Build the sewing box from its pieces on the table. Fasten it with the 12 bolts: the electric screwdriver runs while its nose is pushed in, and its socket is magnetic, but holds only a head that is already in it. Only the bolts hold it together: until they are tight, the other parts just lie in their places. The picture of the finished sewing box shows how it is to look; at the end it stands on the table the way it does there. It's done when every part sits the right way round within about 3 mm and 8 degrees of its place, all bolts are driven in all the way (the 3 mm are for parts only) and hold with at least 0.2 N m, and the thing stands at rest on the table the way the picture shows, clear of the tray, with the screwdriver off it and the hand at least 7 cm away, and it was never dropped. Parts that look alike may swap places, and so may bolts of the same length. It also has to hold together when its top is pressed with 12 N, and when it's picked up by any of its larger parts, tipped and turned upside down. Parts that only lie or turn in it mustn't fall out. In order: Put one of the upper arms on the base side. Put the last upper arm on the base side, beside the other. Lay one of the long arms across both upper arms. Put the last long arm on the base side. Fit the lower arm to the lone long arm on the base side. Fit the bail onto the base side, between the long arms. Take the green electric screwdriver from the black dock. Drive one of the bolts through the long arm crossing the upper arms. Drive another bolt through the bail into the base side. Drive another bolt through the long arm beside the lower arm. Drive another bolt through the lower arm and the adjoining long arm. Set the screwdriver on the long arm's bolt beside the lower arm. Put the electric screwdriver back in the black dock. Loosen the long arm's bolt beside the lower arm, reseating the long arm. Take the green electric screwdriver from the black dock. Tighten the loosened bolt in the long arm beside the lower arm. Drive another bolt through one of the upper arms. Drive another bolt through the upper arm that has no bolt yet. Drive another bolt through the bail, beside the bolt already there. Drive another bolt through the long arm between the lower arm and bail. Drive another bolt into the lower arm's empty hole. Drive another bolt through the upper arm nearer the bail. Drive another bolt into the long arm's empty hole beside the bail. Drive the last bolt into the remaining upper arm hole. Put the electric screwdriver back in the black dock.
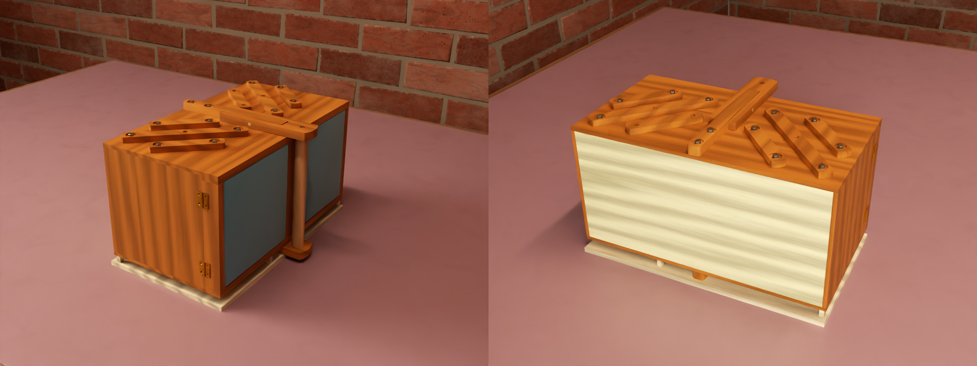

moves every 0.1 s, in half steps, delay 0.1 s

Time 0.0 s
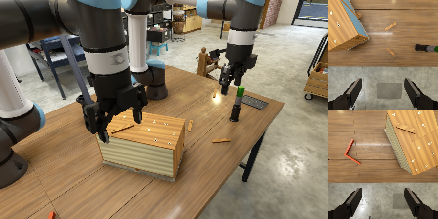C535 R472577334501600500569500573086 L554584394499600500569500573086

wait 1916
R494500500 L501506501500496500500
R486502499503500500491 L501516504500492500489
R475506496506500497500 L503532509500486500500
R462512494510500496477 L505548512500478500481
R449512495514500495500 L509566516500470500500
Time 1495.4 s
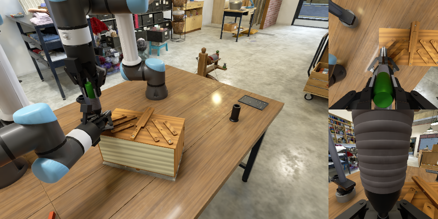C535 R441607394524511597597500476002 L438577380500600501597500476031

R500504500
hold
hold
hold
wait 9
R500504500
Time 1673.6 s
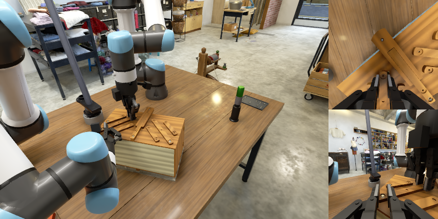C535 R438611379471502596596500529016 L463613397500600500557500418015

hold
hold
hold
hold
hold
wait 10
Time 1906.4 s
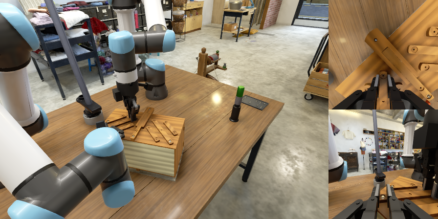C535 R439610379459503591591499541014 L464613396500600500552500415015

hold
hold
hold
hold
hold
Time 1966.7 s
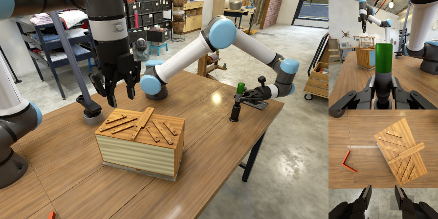C535 R468569357500600500569500572051 L586623448404500471471500596031

R512502513 L500424500500500500500
R523504525 L487426495503498494500
R535506535 L472438488503496489500
R546510550 L456452478503494483500
R556514560 L445464470507492478500
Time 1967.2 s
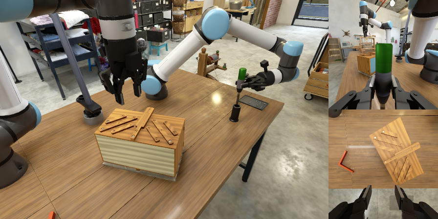C535 R474570363500600500569500572051 L582603446405506469469500595031

R561514569 L432474462508488476500
R564514572 L425482460508488476500
R567516572 L421488459505488479500
R568516571 L418494456503488483500
R567516569 L421506456502488490500
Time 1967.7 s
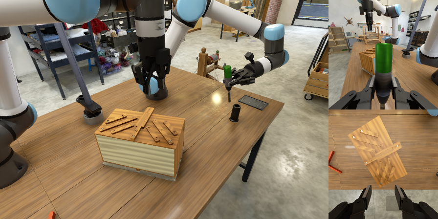C535 R492574382500600500569500572051 L561598436412526461460502591031

R564518569 L424514459499486499500
R562518570 L425522460497486506500
R565518570 L425530460495486510500
R567518569 L425534460491486517500
R564518566 L426534462488486522500
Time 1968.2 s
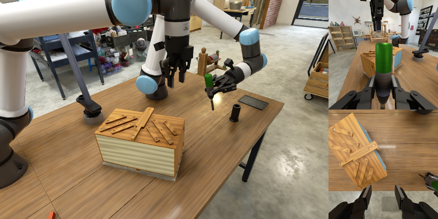C535 R508578400500600500569500572051 L542603425416523451450502586031

R556518560 L436532466488488522500
R546524550 L450526473489490521500
R538524538 L467520482492492515500
R527524527 L479512489494496511500
R516518515 L490506495497498506500
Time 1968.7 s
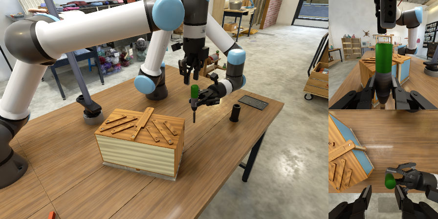C535 R523584416500600500569500572051 L526611417420502441441500580031

R507514505
R501506499
hold
hold
hold
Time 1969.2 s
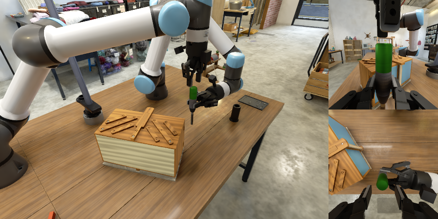C535 R525587417500600501569500572051 L525611416420500440440500580031

hold
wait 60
R500504500
R499512499499500499500
R499522499
R499534499
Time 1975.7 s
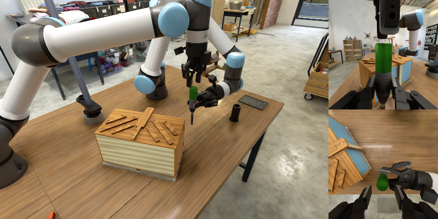C535 R525588417500600500569500572051 L525612416420500440440500580031

R499544499
R499542499
R500536500
R500526500
R500518500
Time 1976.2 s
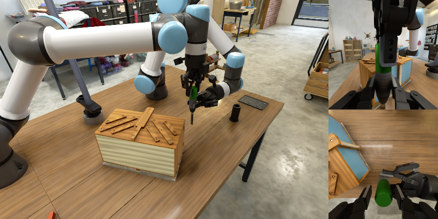C535 R525598416501600500569500572051 L525611416420500440440500580031

R501510499
R501506499
R500504500
hold
hold
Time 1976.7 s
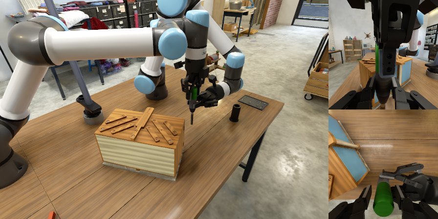C535 R525602416501600500569499572051 L525611416420500440440500580031

R500500500499500499460
R500500500499500499460
R500498500500500500460
R500500500500500500490
R500500500500500500490 L500498500501500501500
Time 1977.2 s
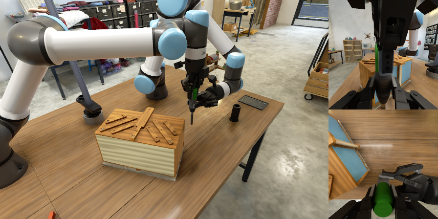C535 R525601416501600500569499572031 L525611416420500440440500580031

R500500500500500500490
hold
hold
hold
hold
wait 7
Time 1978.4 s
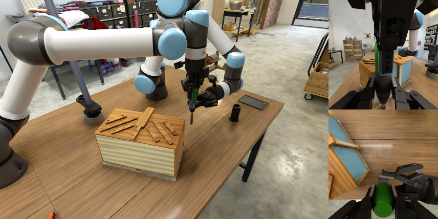C535 R525601416501600500569499572031 L525611416420500440440499580031

hold
hold
hold
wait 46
L500500500500500500515
L500500500500500500512
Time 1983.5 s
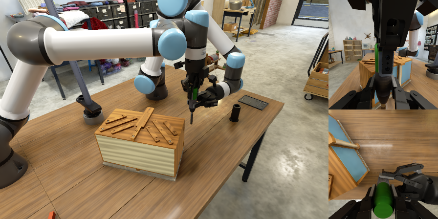C535 R525602416501600500569499572031 L525611416420499440440499580032

hold
hold
L500500500500500500510
hold
hold
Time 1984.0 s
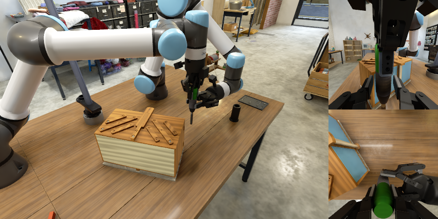C535 R525602416501600500569499572031 L525611416420499440440500580054

hold
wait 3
L504500502
L510500505
L518500513
L530500524
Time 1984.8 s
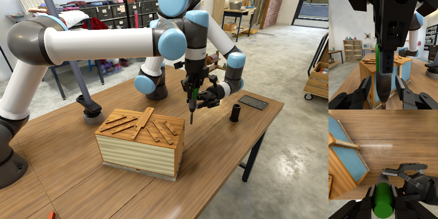C535 R525602416501600500569499572031 L526611417420499440440499580053

L544500533501500499500
R497496500 L556502540500500497495
R494488500 L565502546502500496500
R487478501 L572500551503500494493
R477464502 L572498554503498492500
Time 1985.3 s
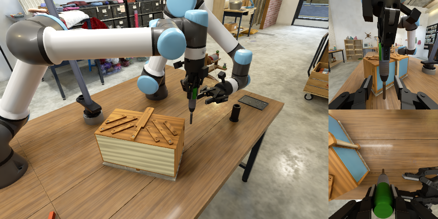C535 R524601416501600500569499572031 L539612426420502440440500580048

R466450502 L572500554503498492495
R455436501 L573504552503498492500
R449430501 L574508551503498492495
R446426501 L575510548506498492500
R443426501 L576514550506496492494
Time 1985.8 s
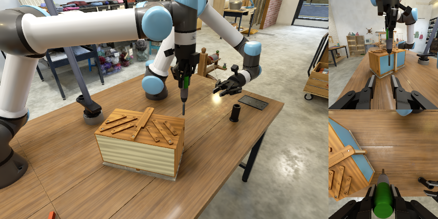C535 R514587417502600500569499572031 L559612441422510438438502578035

R443422503 L573520550506496492500
R439422502 L572528551507496490495
R438428498 L573530550507496490500
R434438490 L574532551506496492494
R431452482 L574532551506496492500
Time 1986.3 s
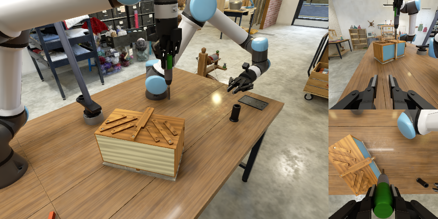C535 R498566417502600500569499572031 L580618455426521436435503576025

R430466472 L572532551509496492495
R428482460 L569532551509496492500
R425496452 L567532549509494492495
R424506448500500503500 L569534551510494490500
R424510445 L570532552510494490500
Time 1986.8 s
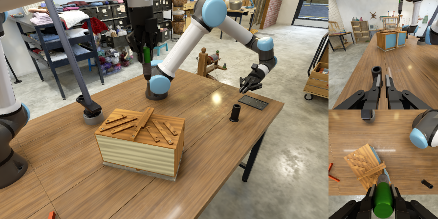C535 R476560407501600500569499572031 L602628471431532435432502573010

R426512443 L570532552509494492500
R427512442 L569532551509494492500
R427510442 L570536549510494490500
R429508443 L572534548510494490500
R427510448 L572534548510494493500
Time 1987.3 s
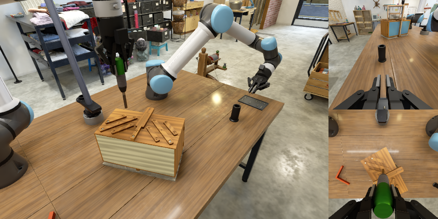C535 R455564391501600501569499572031 L621637485438543435428501569010

R431514452 L565534544510494493500
R444518460 L551536535509494495500
R459520470 L537534523506494495500
R474520481 L522532512504496496500
R488516490 L511524503503498497500
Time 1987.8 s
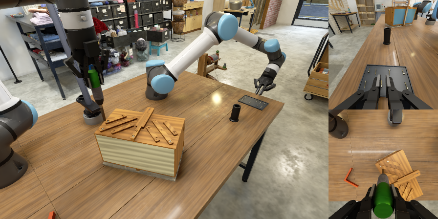C535 R441568380501600500569499572031 L635645494443551435425500566010

R496512496 L504518499
R499506499 L500512497
hold
hold
hold
